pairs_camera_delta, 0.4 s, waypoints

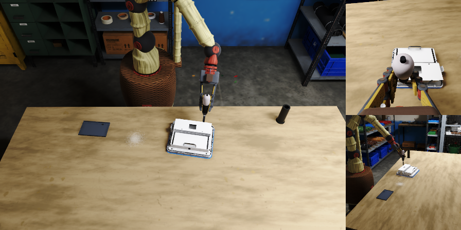R 163 -39 1334, -10 99 14, -99 -11 7, 29. Base. Camera 1893, 0 -66 -75

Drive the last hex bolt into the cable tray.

position x=-1 y=+2 z=+3 rotation rx=+0.2 ry=+0.1 rz=-0.1 grip=-29 | base forward=+0 left=+0 turn_left=+0.0
